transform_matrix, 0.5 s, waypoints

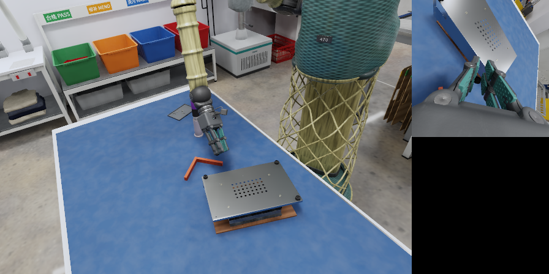R 708 -172 154, 37 65 -67, 92 -14 37, 15. Base. Camera 1325 318 831, -59 -53 -61, -61 78 -9
matrix: -0.145 0.919 0.368 0.708 0.750 -0.140 0.646 -0.172 0.645 0.369 -0.669 0.154; gripper: 0.015
base: 0.000 0.000 0.000

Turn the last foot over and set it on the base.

matrix: -0.123 0.971 0.206 0.837 0.263 -0.168 0.950 -0.106 0.957 0.171 -0.234 0.167; gripper: 0.000
base: 0.000 0.000 -0.001
